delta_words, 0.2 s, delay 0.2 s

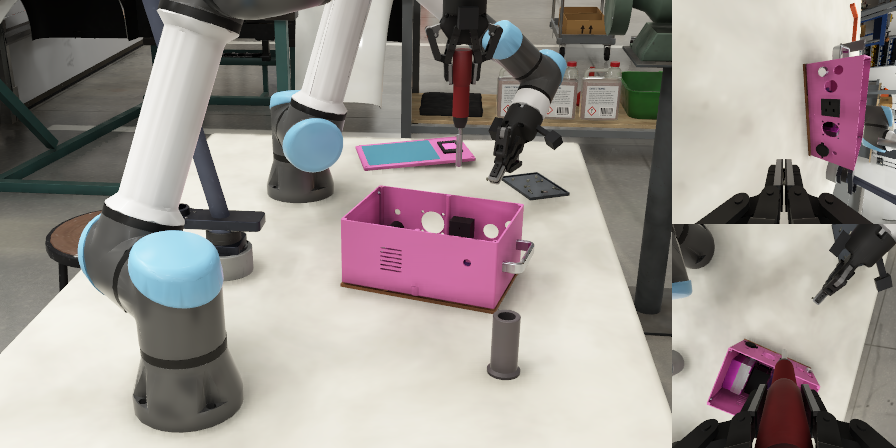R 217 350 1560, 0 100 1, 100 0 1, 37. L 317 589 1699, -46 62 -63, -35 -78 -51, 2. Camera 690, -1 38 93, 100 2 0

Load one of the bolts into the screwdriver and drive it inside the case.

R up 1 close 10 L left 16 up 6 near 21 tipaway 2 ccw 10 tipleft 13 close 1
